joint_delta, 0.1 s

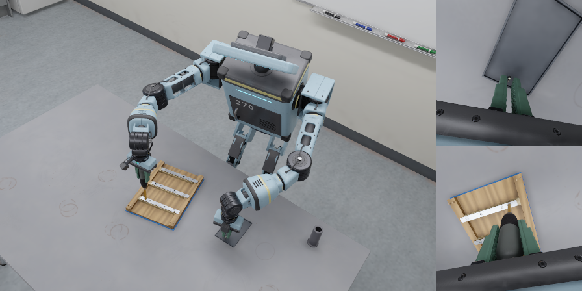R joints 109 26 -75 56 -102 96 29, 655 -247 937, 0 1 -100, 0 -100 -1, 31. L joints 102 15 -92 52 -97 78 -134, 634 142 790, 0 0 -100, -12 99 0, 9. Torso joints 415. Base. Camera 1515 462 2212, -65 -29 -70, -47 88 7

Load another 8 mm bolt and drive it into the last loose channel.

R500500500500500500500469 L496497499494499495497501 B500500500
